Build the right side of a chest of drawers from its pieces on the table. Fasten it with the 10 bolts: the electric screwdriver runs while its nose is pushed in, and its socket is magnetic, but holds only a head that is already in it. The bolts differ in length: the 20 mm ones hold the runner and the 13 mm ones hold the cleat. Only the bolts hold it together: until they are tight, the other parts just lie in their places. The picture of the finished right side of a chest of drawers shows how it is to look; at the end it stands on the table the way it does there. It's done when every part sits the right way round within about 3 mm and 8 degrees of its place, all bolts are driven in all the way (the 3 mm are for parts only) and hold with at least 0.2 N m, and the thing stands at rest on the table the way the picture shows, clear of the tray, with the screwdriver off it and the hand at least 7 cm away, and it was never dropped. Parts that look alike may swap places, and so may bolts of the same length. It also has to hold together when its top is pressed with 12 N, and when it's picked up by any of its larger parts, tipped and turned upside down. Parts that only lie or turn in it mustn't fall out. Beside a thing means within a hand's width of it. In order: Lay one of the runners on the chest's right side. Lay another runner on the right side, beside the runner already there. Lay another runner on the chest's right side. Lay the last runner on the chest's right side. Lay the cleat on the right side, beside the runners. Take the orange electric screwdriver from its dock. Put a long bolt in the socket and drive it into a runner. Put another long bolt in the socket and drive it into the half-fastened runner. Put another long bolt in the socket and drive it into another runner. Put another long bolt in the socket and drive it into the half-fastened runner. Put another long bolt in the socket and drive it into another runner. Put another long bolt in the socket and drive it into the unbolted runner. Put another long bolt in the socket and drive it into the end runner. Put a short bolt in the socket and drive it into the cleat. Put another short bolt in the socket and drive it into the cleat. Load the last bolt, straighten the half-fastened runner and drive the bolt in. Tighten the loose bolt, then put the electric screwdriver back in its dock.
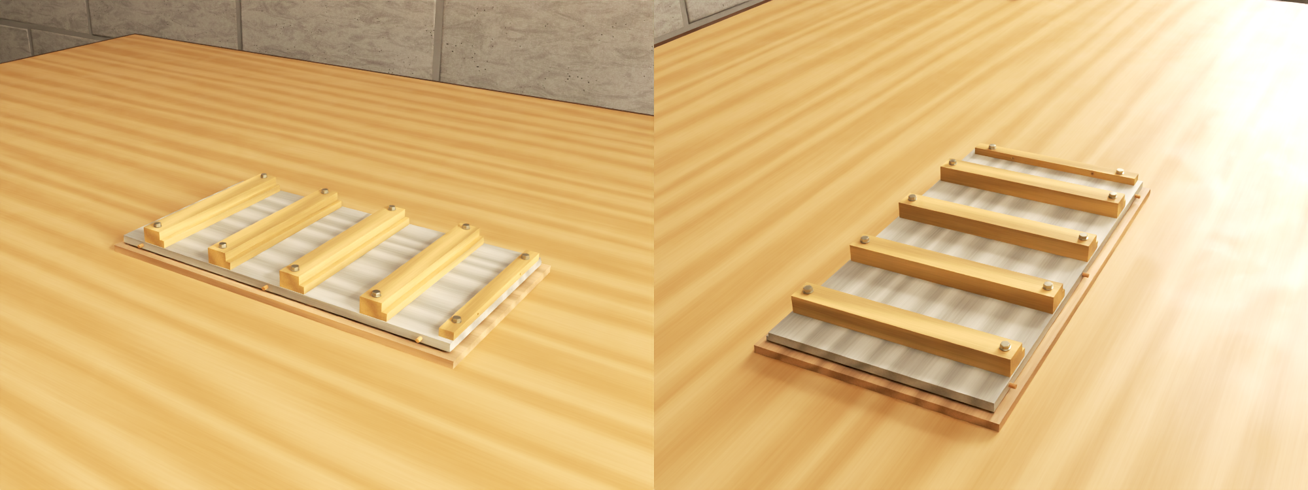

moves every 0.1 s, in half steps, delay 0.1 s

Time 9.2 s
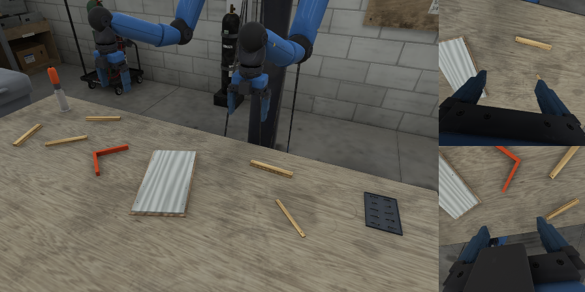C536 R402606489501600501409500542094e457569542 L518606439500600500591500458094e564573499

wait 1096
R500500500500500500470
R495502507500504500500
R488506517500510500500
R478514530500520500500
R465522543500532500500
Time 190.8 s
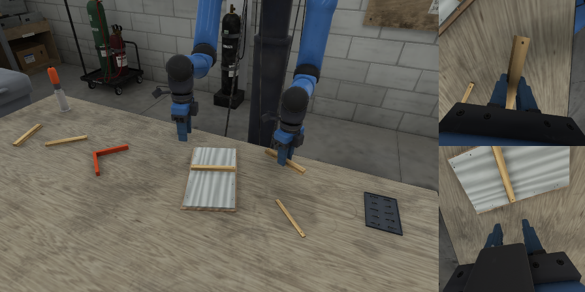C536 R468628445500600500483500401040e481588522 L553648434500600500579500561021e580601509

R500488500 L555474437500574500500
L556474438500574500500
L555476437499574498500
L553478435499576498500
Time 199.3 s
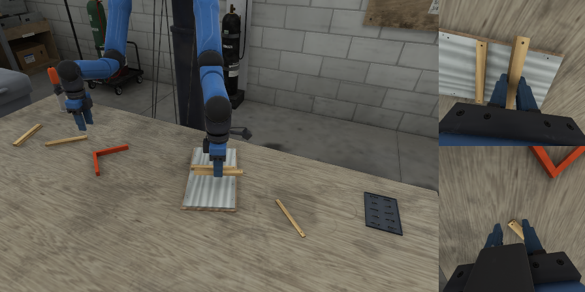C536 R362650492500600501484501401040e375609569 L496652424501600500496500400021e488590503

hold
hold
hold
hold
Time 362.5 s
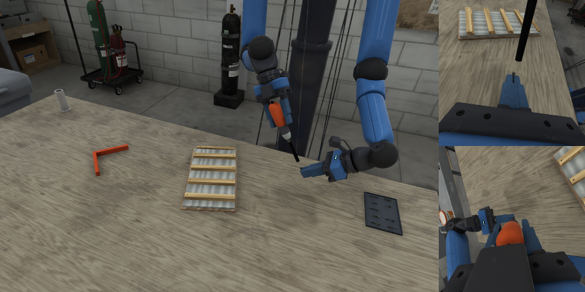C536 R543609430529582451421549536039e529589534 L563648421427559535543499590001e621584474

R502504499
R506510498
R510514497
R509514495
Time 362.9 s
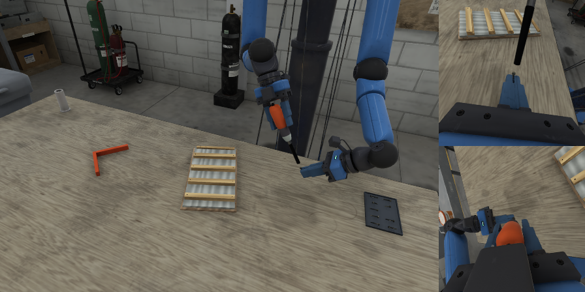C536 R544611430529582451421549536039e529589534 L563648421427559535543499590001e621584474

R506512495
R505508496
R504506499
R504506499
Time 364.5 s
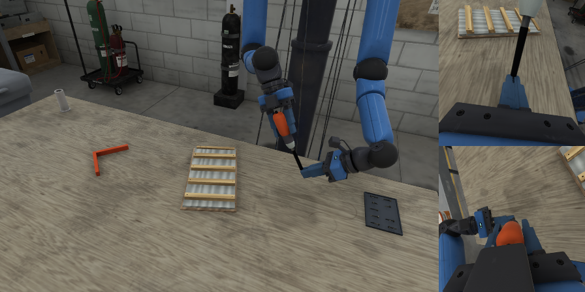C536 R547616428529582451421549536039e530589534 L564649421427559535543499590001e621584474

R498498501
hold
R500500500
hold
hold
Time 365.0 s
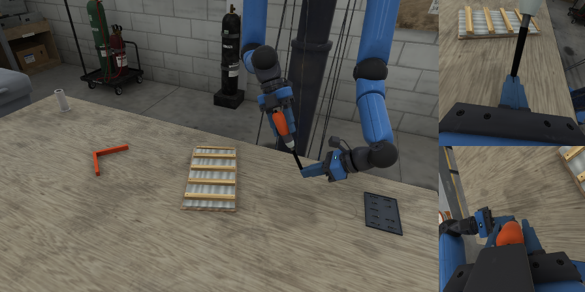C536 R546616428529582451421549536039e529589534 L563649421427559535543499590000e621584474

hold
hold
hold
hold
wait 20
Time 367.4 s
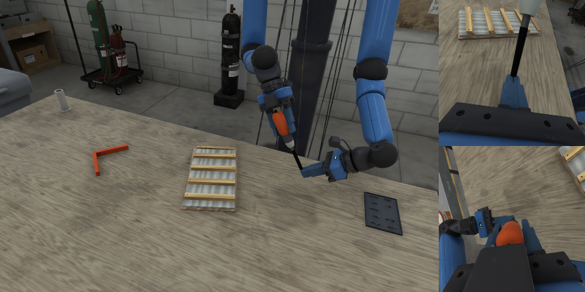C536 R546616428529582451421549536039e529589534 L563649421427559535543499590000e621584474

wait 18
L500498500500500500514
L500498500500500500512
hold
hold
hold
hold
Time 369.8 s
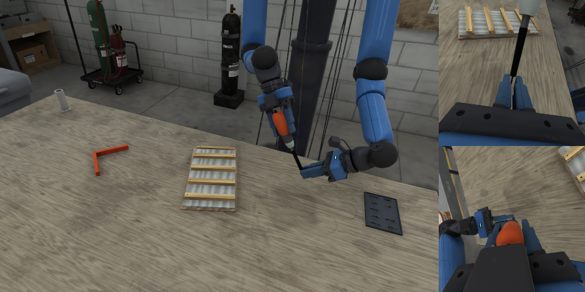C536 R546616428529582451421549536039e530589534 L563648421427559535543499590012e621584474

hold
R498494501 L506498501
R497490502 L512496499498500501500
R494488505 L518496494496502501500
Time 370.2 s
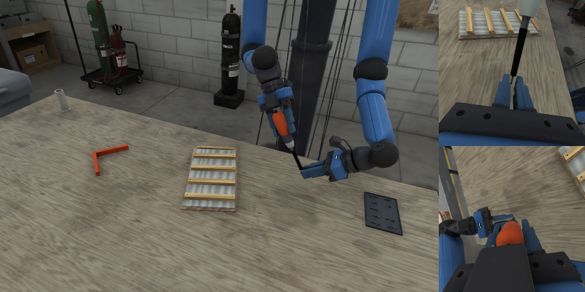C536 R546616428529582451421549536039e530589534 L564648421427559535543500590012e621584474

R486486511500500503500 L523496490490508500500
R474486523502496509500 L526500485478516502500
R457488533502494516500 L532504483467526503500
R442494546506492523500 L535506480456536502500
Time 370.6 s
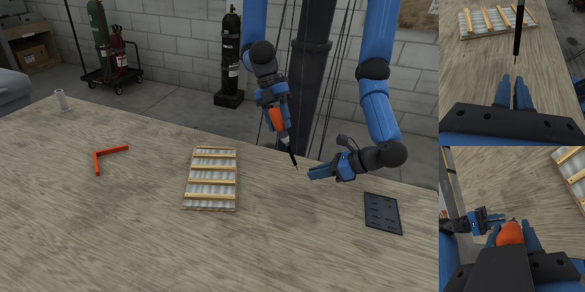C536 R542613432526584452418545535039e529589535 L569648418429562534550511586012e622584473

R431496554508488529500 L537508479448544502500
R422498559510486533500 L540510479447548504500
R418500561510486533500 L540508479448550502500
R421500562512484531500 L537508479449552499500
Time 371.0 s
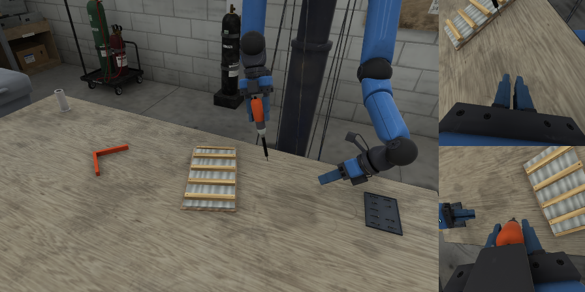C536 R526613444510591460407523529039e528590540 L578650413438573530574541553012e623584472

R429502555512486529500 L537508479450554498500
R443502544509490524500 L540506479453556499500
R462504532506492518500 L541506478456558499500
R479508519505496509500 L541508478458560498500
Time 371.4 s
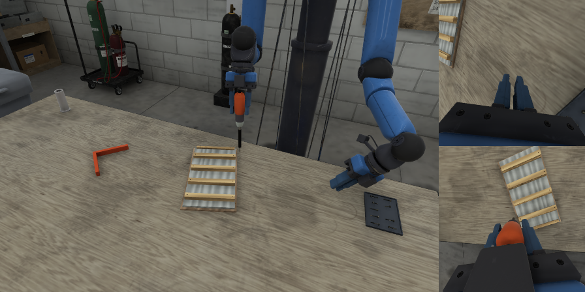C536 R512613455496594467402503521039e528591546 L586652409450583525586551501012e624584471

R492508509502498503500 L538510478459562496500
R498506504 L538508478461562495500
L538508478464564493500
R501500502 L541508478467564493500
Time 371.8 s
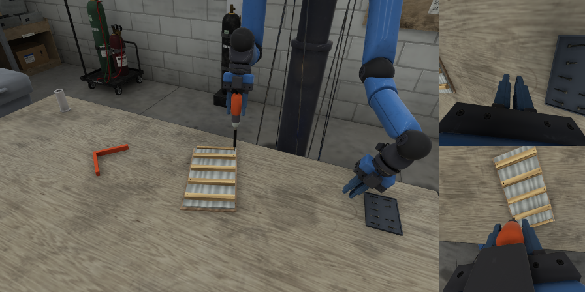C536 R510615457494595468402500519039e528591548 L595653403463591519574541447012e624583470

L540508476468566492500
L540508476471568489500
L540506476474568490500
L543504477476568489500
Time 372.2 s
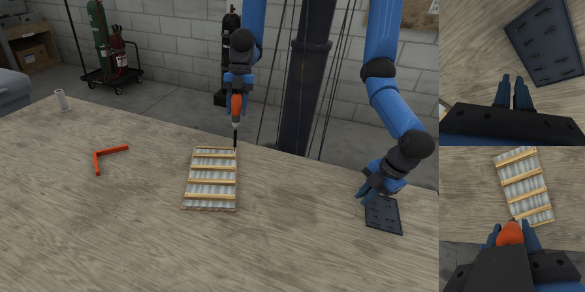C536 R510615457494595468402500519039e529591548 L604655398477597513538521410012e624582469

L543506477479568486500
L540506476482568486500
L538506480485566487500
L535506483486558485500
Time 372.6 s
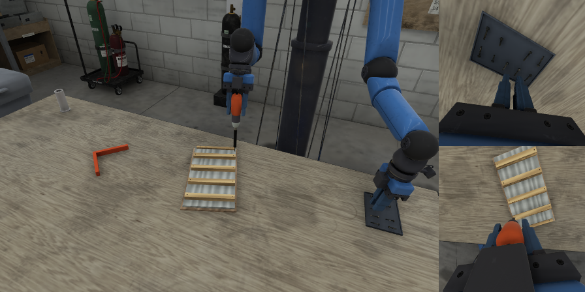C536 R510615457494595468402500519039e529591548 L613657393491599506487505401012e624582467

L527504486490548487500
L515502490494532492500
L508500494496518495500
hold
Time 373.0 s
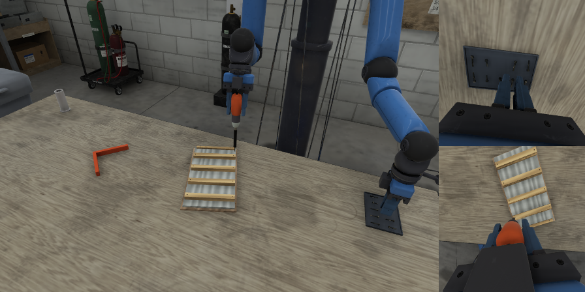C536 R510615457494595468402500519039e529591548 L618658390500600501457501410012e624582467

hold
hold
L501500502
hold
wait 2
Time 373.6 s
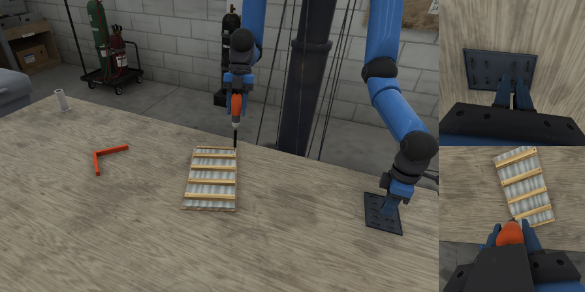C536 R510615457494595468402500519039e529591548 L619658390501600501456501410012e624582467

hold
hold
hold
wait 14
R498500501
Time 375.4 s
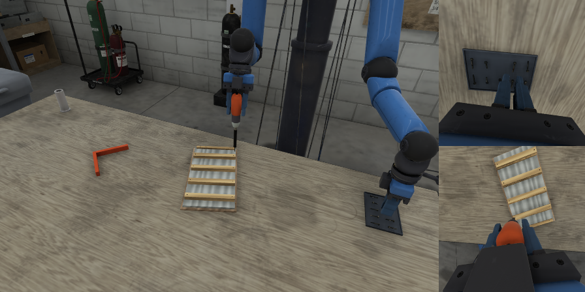C536 R510615457494595468402500519039e529591548 L619658390501600501456501410012e624582467

R498504501
R497508502
R495510504
R495510504
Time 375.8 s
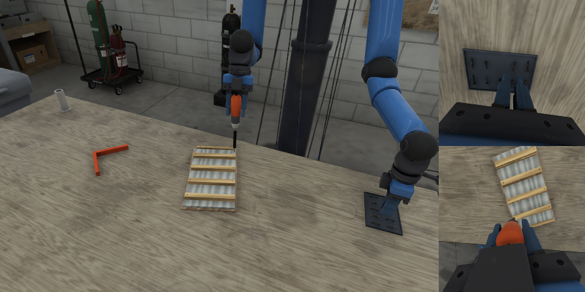C536 R509617457494595469402500519039e529591548 L619658390501600501456501410012e624582467

R498506504
hold
hold
hold
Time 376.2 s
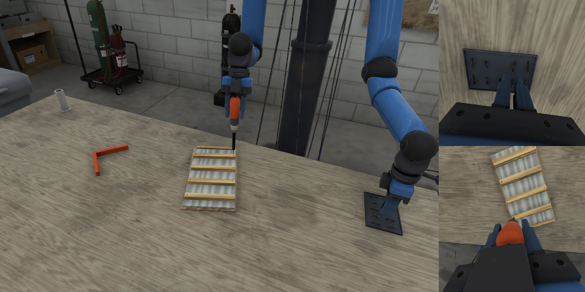C536 R509618457494595468402500519039e529591550 L619658390501600501456501410012e624582467

hold
R500498500
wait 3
R501498502
hold
R501502502
R502506499
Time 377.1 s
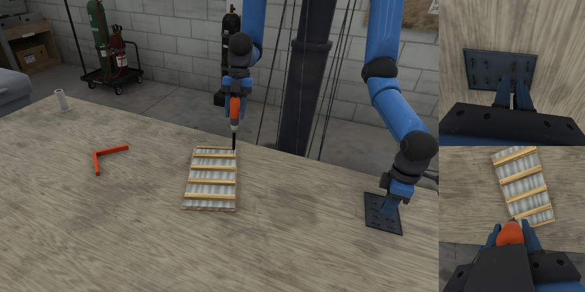C536 R509618457494595468402500519039e529591550 L619658390501600501456501410012e624582467

R502508499
R500506500
R501506502
R503506500
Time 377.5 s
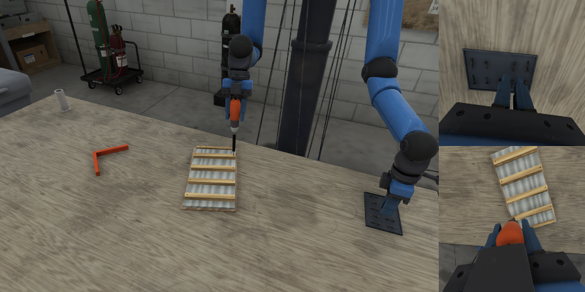C536 R509620457494595468402500519039e529591550 L619658390501600501456501410012e624582467

R503506500
R501504502
R500504500500500500500
R502506499
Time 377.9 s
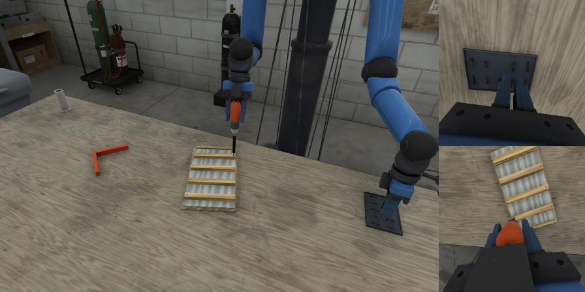C536 R509622457493595468402500519039e529591551 L619658390501600501456501410012e624582467

R503506500
R503504500
hold
hold
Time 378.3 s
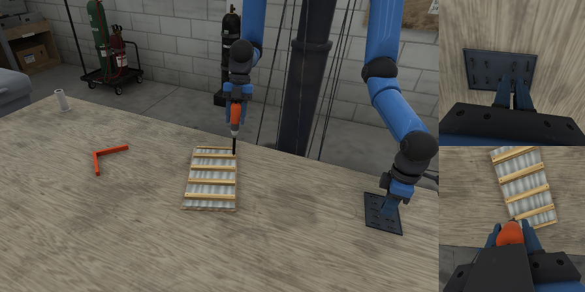C536 R510624457493595469402499519039e529591551 L619658390501600501456501410012e624582467

hold
hold
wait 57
R500502500 L502502499
R500506500 L506508498
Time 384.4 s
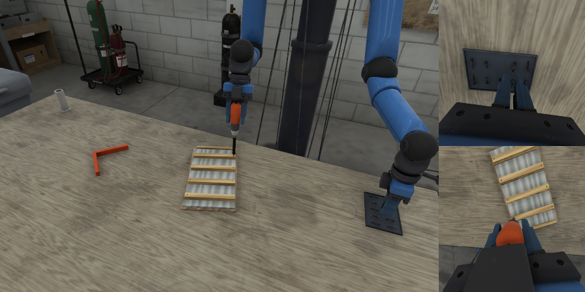C536 R510624457493595469402499519039e529591551 L619658390501600501456501410012e624582467

R498508501 L508516497
R498510501 L508522494
R498512501 L508522494
R498510501 L505520496
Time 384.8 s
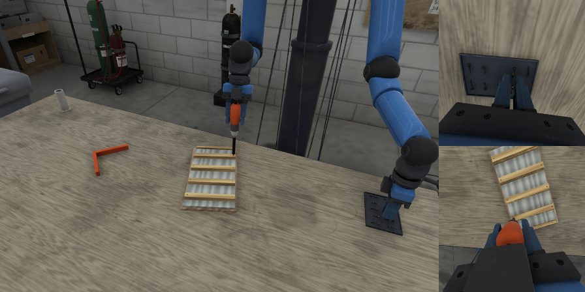C536 R509624457493595468402499519039e529591551 L621662389500600501456501410012e625581465

L502516499
R498508501 L499510498
R498510501 L499506498
hold
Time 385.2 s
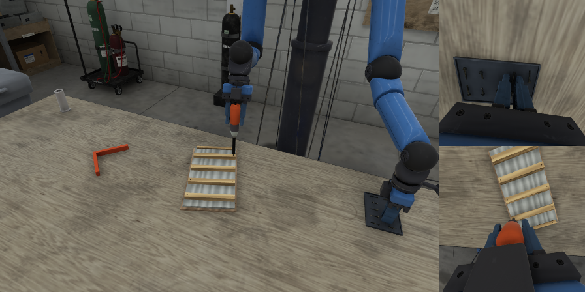C536 R509625457493595468402500519039e529591551 L621665389500600501456501410012e625580463

L500502500
hold
L500500500500500500488
R500510500
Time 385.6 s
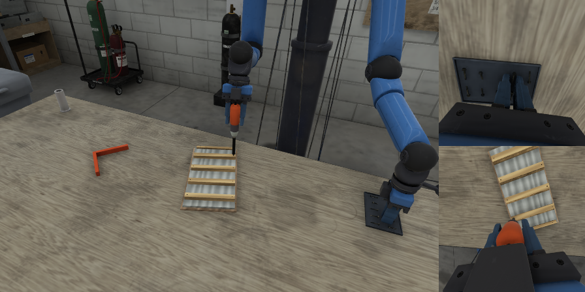C536 R509625457493595468402500519039e529591552 L621665389500600500456501410012e625580463

hold
hold
hold
hold
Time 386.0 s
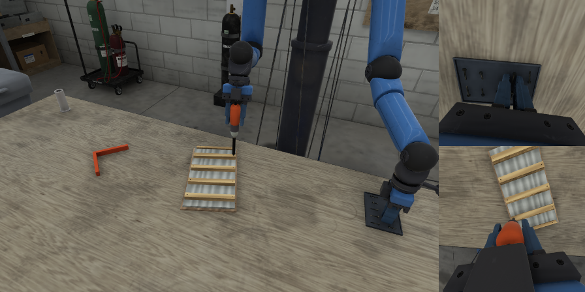C536 R509625457493595468402499519039e529591552 L621665389500600500456501410012e625580463

hold
hold
hold
hold
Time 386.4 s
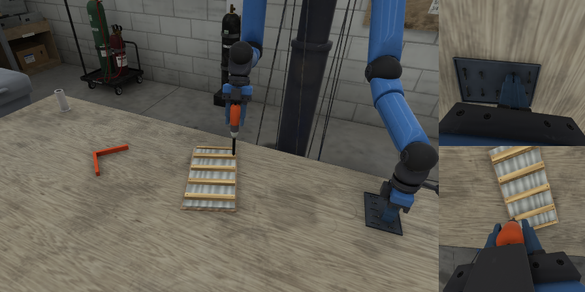C536 R509625457493595468402499519039e529591552 L621665389500600500456501410001e625580463

hold
hold
hold
R498508501
